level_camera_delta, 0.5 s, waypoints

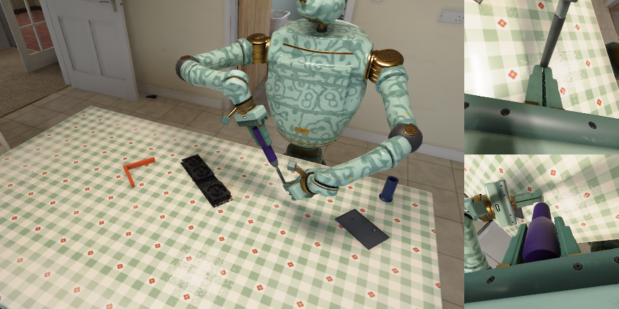R 108 574 881, 46 86 -21, -57 46 68, 37. L 199 728 834, -37 65 66, 73 -24 64, 2. Base. Camera 821, 0 58 81, 100 -1 0

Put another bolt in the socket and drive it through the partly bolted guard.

R501499501501501500490 L500500501500500500513 B500499500
